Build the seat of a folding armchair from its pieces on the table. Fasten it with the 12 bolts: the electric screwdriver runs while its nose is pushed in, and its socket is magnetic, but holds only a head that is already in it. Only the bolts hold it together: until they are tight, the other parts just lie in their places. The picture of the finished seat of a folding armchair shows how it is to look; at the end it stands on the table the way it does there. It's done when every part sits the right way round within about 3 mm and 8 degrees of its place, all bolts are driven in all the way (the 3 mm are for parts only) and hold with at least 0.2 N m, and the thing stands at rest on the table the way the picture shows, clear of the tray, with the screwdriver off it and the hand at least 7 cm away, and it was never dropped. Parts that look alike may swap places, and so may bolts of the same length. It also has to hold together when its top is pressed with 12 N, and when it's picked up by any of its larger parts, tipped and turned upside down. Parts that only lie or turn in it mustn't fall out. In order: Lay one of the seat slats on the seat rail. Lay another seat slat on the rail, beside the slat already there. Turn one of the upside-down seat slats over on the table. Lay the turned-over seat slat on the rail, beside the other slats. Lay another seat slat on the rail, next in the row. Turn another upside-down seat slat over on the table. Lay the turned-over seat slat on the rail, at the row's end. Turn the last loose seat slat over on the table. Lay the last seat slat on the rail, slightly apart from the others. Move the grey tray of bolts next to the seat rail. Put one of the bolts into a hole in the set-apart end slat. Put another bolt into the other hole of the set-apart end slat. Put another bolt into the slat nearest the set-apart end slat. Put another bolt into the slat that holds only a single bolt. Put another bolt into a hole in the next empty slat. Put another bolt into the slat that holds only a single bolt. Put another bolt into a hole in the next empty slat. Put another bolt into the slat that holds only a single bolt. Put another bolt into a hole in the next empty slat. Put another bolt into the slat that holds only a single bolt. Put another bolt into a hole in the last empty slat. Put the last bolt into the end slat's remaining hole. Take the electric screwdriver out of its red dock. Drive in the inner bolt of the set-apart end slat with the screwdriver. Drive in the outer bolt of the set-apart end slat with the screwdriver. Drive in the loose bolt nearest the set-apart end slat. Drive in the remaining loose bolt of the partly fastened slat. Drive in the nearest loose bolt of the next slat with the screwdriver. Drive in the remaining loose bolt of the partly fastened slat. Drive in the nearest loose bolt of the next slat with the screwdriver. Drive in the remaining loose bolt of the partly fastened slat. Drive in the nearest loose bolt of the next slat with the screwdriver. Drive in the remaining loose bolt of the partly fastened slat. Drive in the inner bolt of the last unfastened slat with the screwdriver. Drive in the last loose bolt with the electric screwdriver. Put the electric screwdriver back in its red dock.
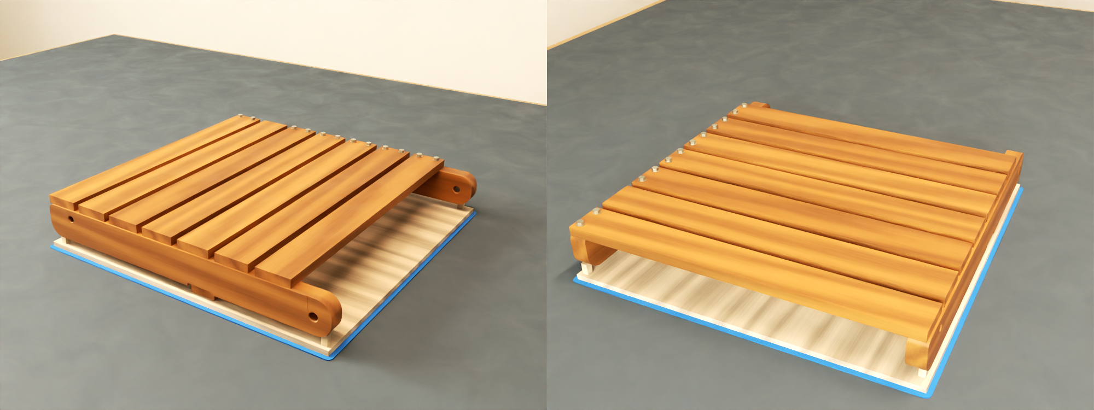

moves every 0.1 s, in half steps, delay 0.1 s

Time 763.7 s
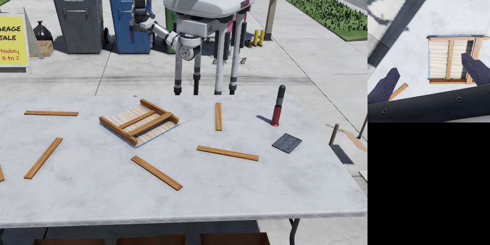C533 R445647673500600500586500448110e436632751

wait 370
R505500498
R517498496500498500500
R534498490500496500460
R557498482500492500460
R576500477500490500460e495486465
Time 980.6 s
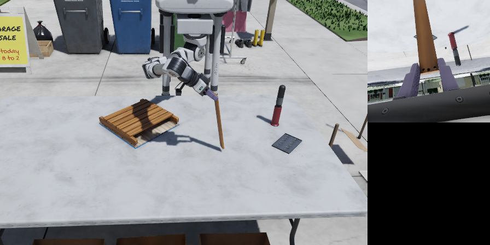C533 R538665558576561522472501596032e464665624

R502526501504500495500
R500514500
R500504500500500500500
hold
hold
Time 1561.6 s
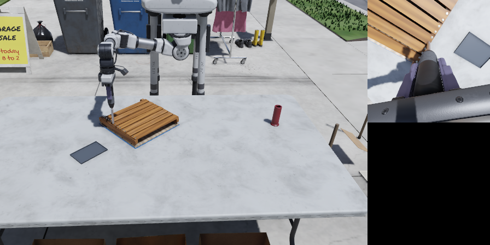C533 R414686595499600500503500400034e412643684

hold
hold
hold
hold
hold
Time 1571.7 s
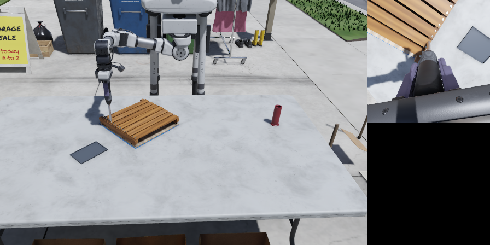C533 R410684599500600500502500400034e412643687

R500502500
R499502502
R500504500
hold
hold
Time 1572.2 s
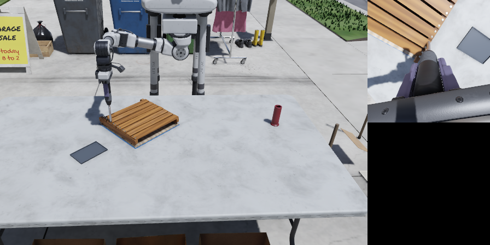C533 R410684599500600500502500400034e412643687

R500502500
hold
hold
hold
hold
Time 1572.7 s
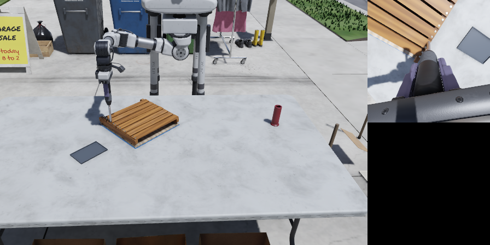C533 R410684599500600500502500400034e412643687

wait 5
R500504500
R500508500
hold
hold
R500506500
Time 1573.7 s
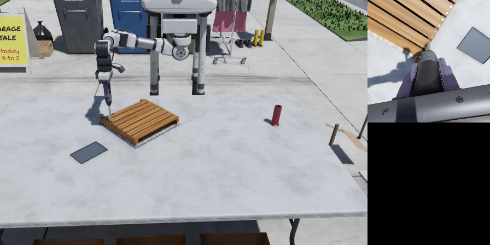C533 R410684599500600500502500400034e412643687

R500508500
hold
R500508500
hold
R500508500
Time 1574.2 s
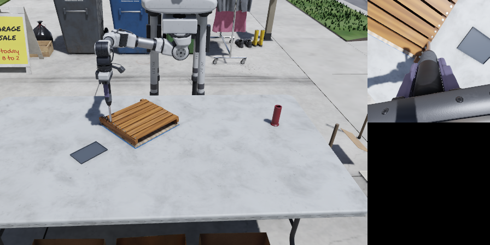C533 R410685599500600500502500400034e411643688

hold
R500510500
hold
hold
hold
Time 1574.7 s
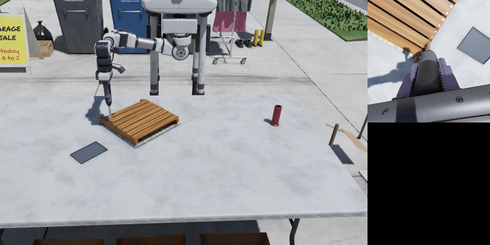C533 R410685599500600500502500400034e411643688

hold
hold
R500510500
hold
hold
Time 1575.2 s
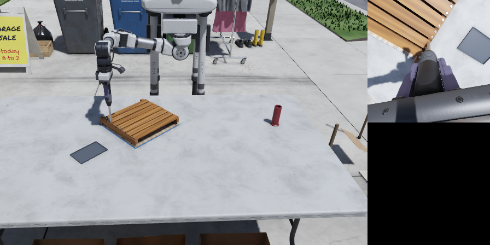C533 R410685599500600500502500400034e411644688

hold
hold
hold
hold
R500510500
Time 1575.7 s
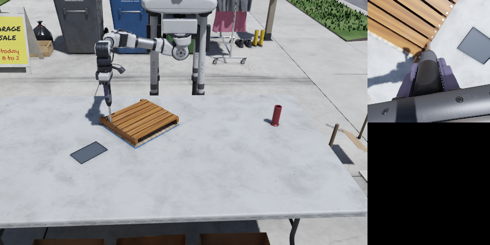C533 R410685599500600500502500400034e411644688

hold
hold
hold
hold
hold
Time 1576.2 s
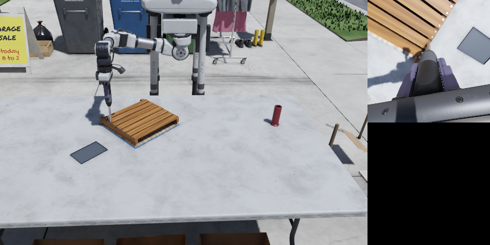C533 R410686599500600500502500400034e411644688

hold
R501510498
hold
hold
R498508499
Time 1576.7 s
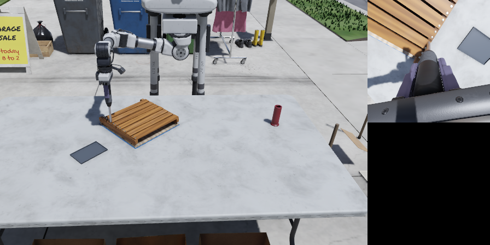C533 R410686599499600500502500400034e411644687

hold
hold
R500510500
hold
R500508500
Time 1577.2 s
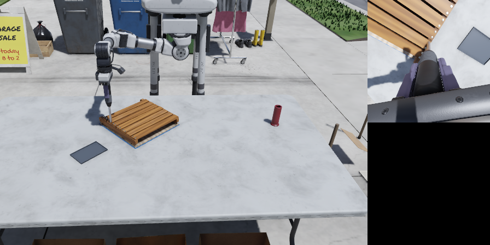C533 R410686599500600500502500400034e411644687

hold
hold
R500510500
hold
hold
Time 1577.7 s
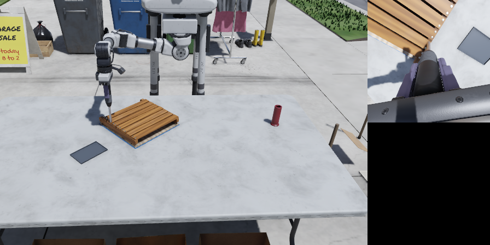C533 R410686599500600500502500400034e411644688

hold
hold
hold
hold
R500510500
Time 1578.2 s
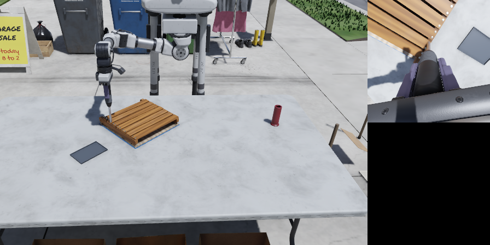C533 R410686599500600500502500400034e411644688

hold
hold
hold
hold
hold
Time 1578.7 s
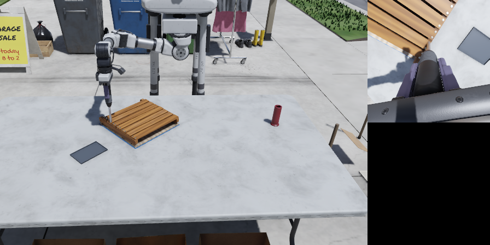C533 R410686599500600500502500400034e411644688

hold
hold
hold
hold
hold
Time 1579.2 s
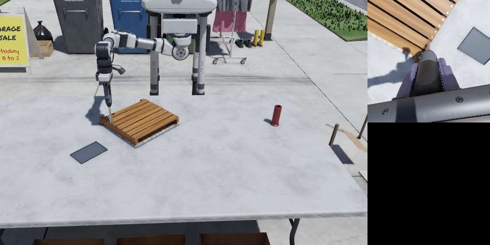C533 R410686599500600500502500400034e411644688

hold
hold
hold
hold
hold
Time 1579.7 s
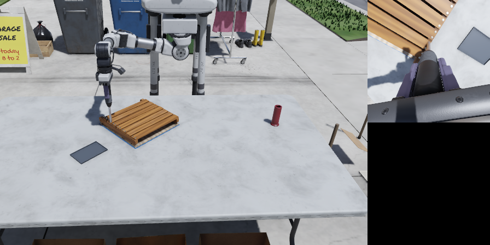C533 R410686599500600500502500400034e411644688

hold
hold
hold
hold
hold
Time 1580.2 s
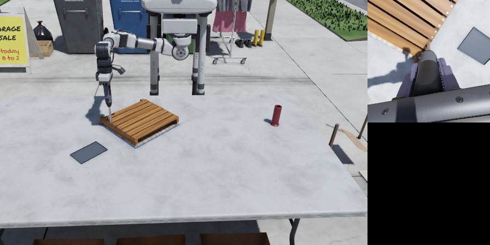C533 R410686599500600500502500400034e411644688

hold
R500504500
R500498500
R500490500
R498482499
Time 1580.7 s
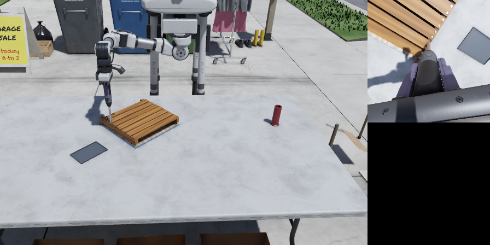C533 R410686599500600500502500400034e411644688

R494476504
R488476513
R485488516
R487496512
R493498508
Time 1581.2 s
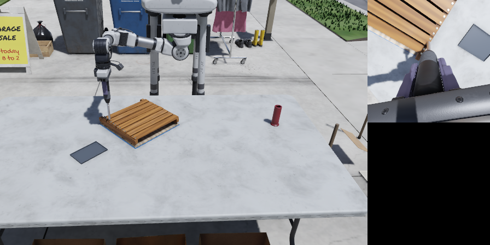C533 R407682601500600500502500400034e411642689

R496498505
hold
hold
hold
hold
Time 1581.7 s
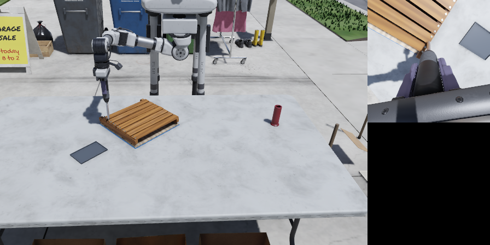C533 R407682602500600500503500400034e411642690

hold
R500500500
hold
R500502500
R500502500
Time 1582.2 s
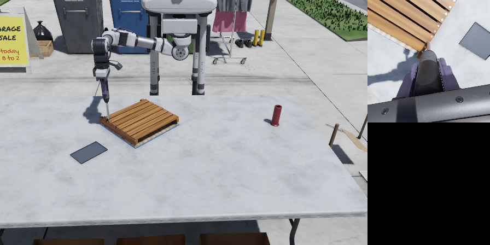C533 R407682602500600500502500400034e411642690

R500504500
hold
R499502502
R499502502
R500504500
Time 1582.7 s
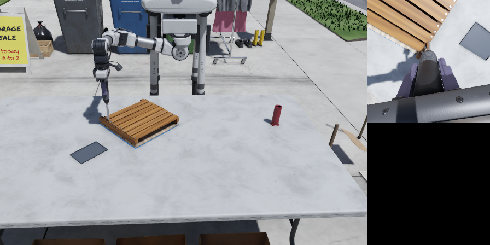C533 R406683602500600500502500400034e411643690

hold
hold
R500502500
hold
hold
